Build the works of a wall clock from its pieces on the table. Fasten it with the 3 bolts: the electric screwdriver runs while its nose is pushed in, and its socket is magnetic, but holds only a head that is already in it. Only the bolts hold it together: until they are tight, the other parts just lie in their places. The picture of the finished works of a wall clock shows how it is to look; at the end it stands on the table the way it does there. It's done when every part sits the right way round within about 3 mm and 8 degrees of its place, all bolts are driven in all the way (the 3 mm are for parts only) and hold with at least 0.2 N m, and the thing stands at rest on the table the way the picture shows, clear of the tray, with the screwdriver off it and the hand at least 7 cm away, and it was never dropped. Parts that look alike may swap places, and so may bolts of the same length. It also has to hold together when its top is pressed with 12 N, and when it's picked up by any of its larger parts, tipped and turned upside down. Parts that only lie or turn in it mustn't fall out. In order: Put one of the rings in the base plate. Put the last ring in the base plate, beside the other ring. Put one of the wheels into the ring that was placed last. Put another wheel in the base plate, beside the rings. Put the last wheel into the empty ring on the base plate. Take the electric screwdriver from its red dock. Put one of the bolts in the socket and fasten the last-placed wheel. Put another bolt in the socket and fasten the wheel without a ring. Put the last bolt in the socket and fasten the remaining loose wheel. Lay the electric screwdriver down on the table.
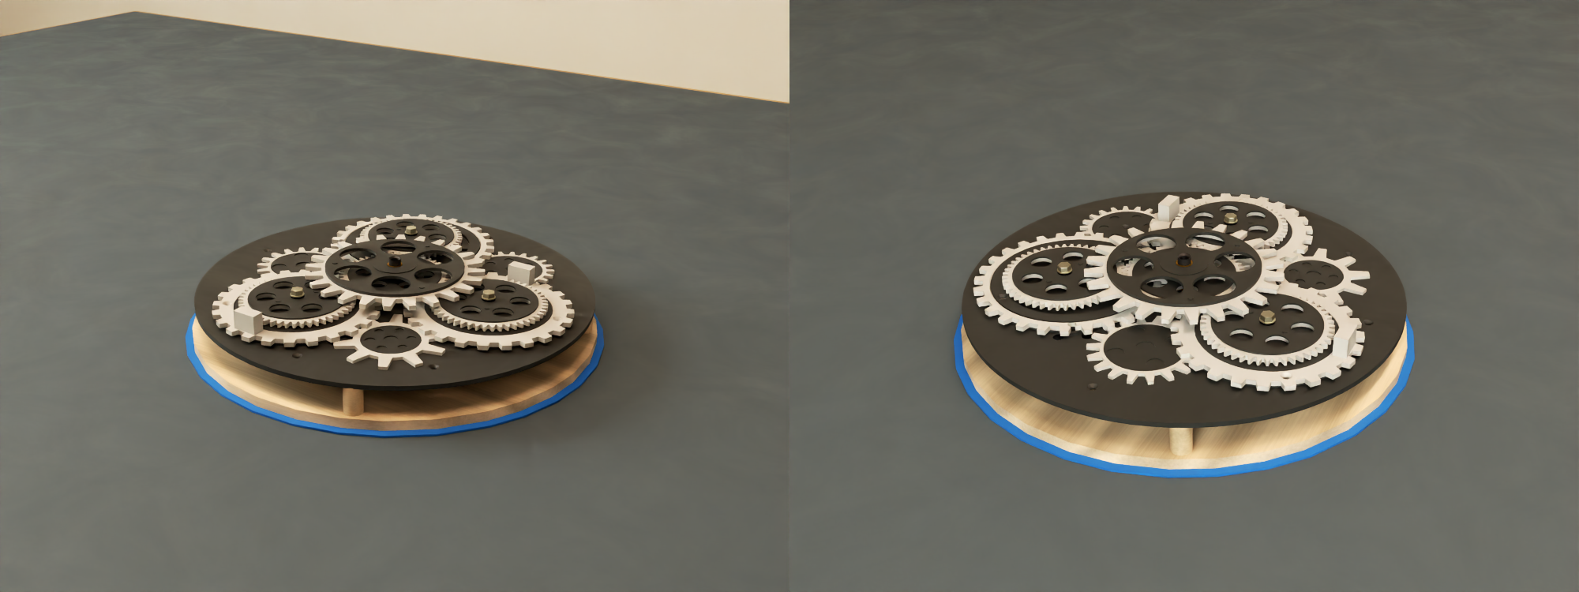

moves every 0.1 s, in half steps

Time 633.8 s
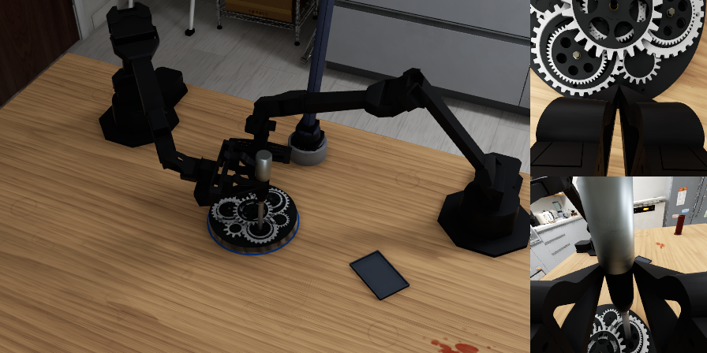C543 R502759524597513479478503402030 L498803561493598483401496515000

hold
hold
hold
hold
hold
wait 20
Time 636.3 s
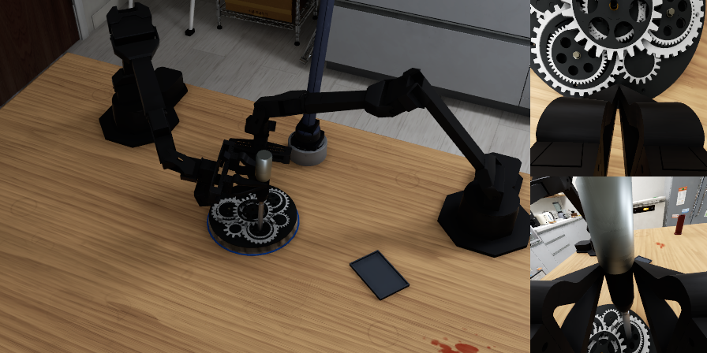C543 R502759524597513479478503402030 L498803561493598483401496515000

hold
hold
hold
hold
hold
hold
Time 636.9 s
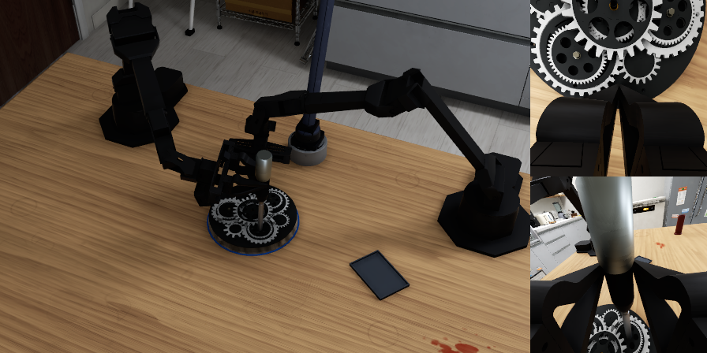C543 R502759524597513479478503402030 L498803561493598483401496515000

hold
hold
hold
hold
hold
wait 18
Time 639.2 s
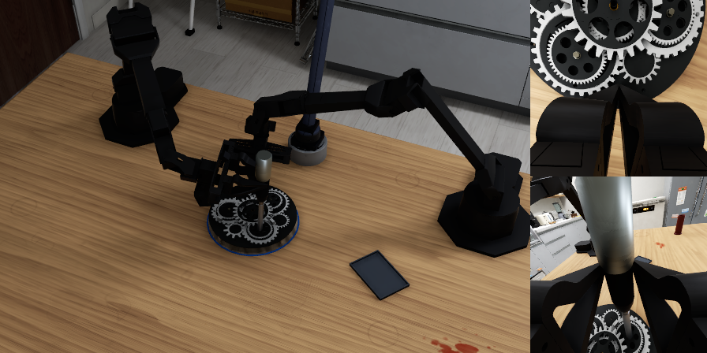C543 R502759524597513479478504403030 L498803561493598483401496515000

hold
hold
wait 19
R470474462
R471458470505518491500
R471448480500518490500
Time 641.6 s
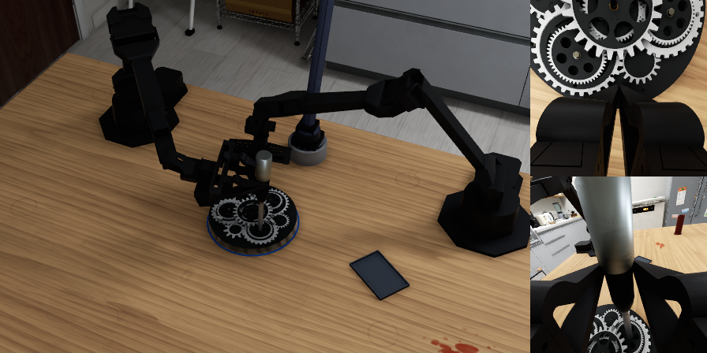C543 R502759524597513479478504403030 L498803561493598483401496515000

R474446490492518493500
R478446497486518496500
R479446499483518495500
R477446503481516495500
R476444509478512492500
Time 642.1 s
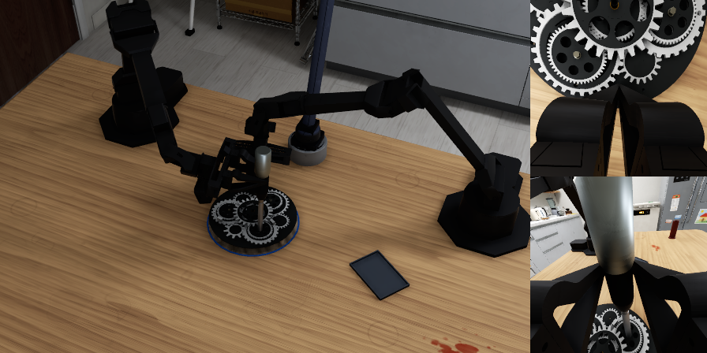C543 R501759526596513474474496404030 L498803561494598483401496515000

R473448511476510489500
R468462508480510485500
R464476506483508482500
R461484503488506482500
R460490501492504481500
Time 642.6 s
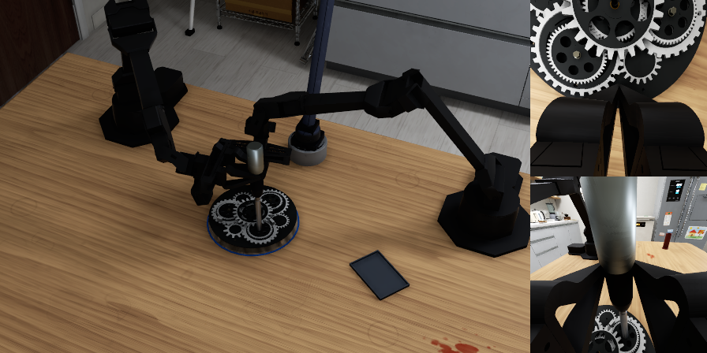C543 R498759529595503469470487406029 L498803561494598483401496515000

R458492495497504480500
R461496493499504480500
R468500492503504485500
R475502494
hold
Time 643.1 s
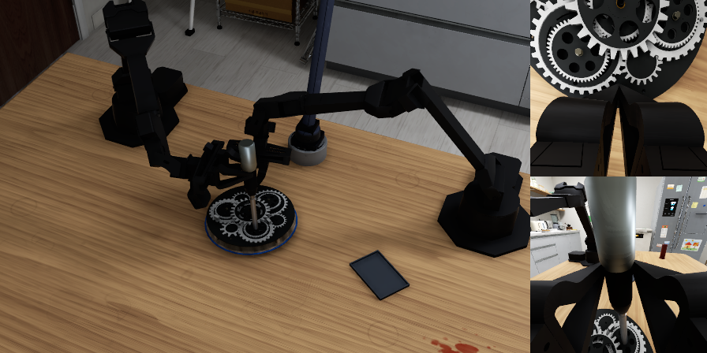C543 R494758529595493469468485406029 L498803560494598482401496515000

hold
hold
hold
hold
R489504499
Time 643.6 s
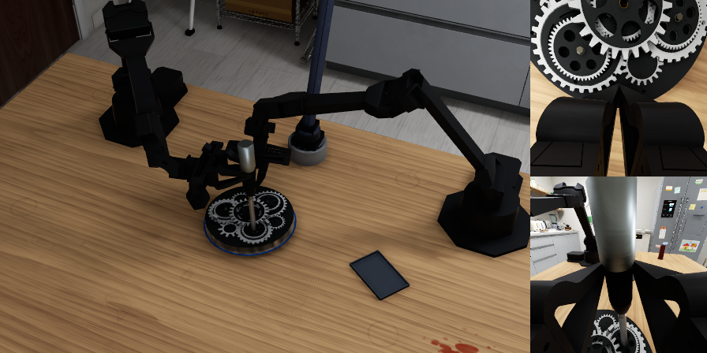C543 R493758528594493468467484407029 L498803560494598482401496515000

hold
R490504500512500496500
hold
hold
hold
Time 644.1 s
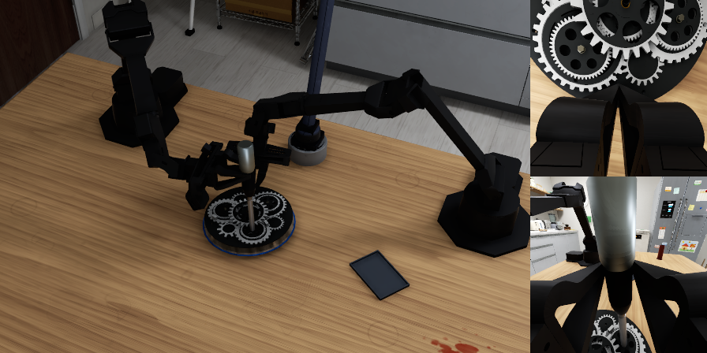C543 R493758528594493467467484407029 L498803559494598482401496515000

hold
hold
hold
hold
hold
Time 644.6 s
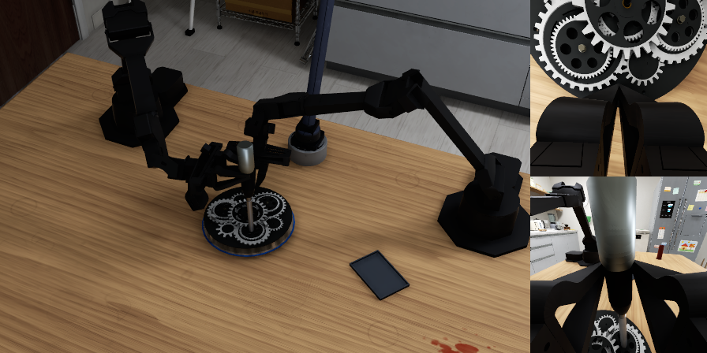C543 R492758528594493467466484407029 L498803559494598482401496515000

hold
hold
L516536523
hold
hold
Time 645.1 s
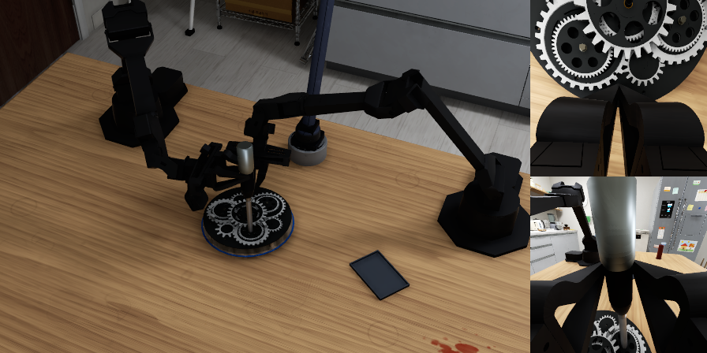C543 R492758527594493467466484407029 L498803559494598482401496515000

R497500505
hold
hold
hold
hold
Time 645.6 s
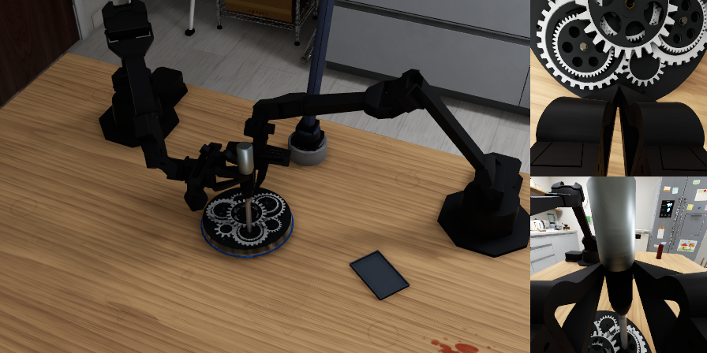C543 R492758527594493467466484407029 L498803559494598482401496514000

hold
hold
hold
hold
hold
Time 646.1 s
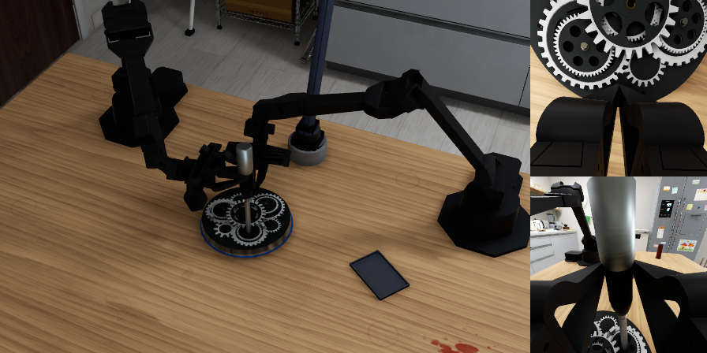C543 R492758527594493466466484407029 L498803559494598482401496514000

hold
hold
hold
hold
hold
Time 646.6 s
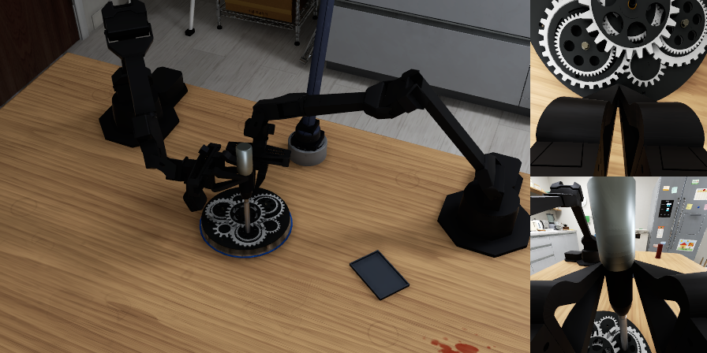C543 R491759527594493466466484407029 L497803559494598482401496514000

hold
hold
hold
hold
hold
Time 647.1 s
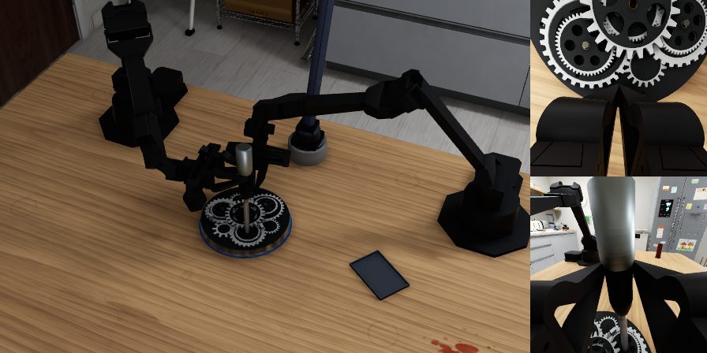C543 R491759527594493466465485407029 L497803559494598482401496514000

hold
hold
hold
hold
hold
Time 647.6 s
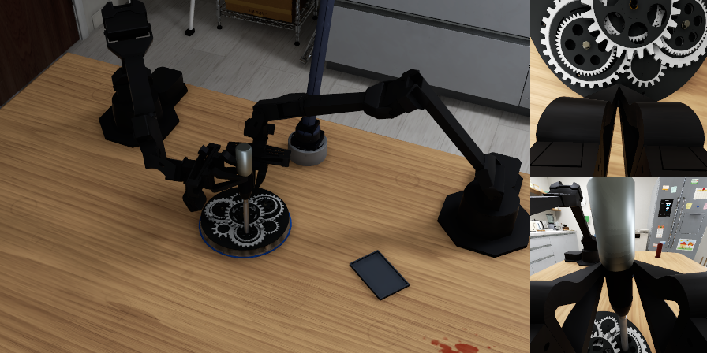C543 R491759527594493466465485407029 L497803559494598482401496514000

hold
hold
hold
hold
hold
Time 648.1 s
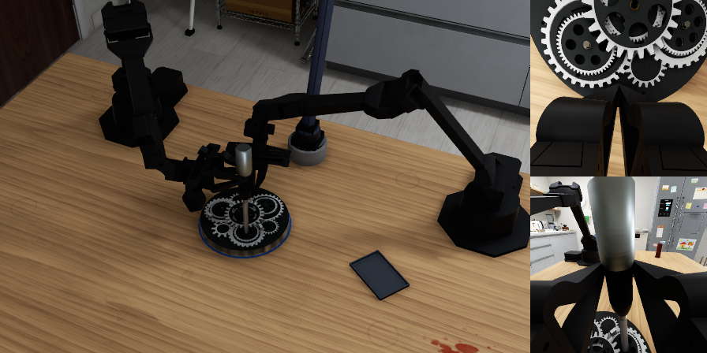C543 R491759527594493466465485407029 L497803559494598482401496514000

hold
hold
hold
hold
hold
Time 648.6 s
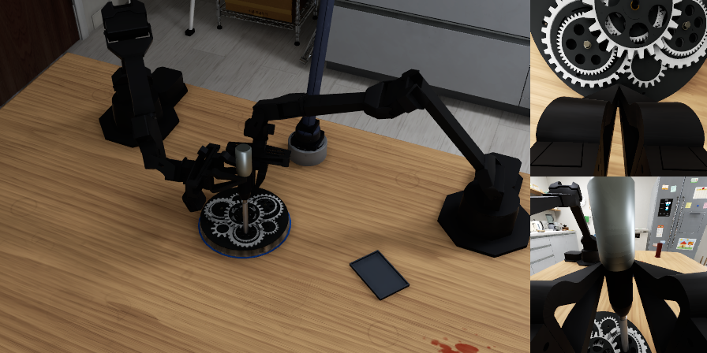C543 R491759527594493466465486407029 L497803559494598482401496514000

hold
hold
hold
hold
hold
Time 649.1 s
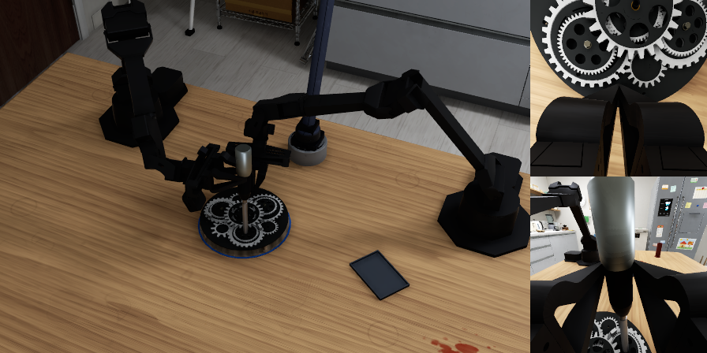C543 R491759527594493466465486407029 L497803559494598482401496514000

hold
hold
hold
hold
hold
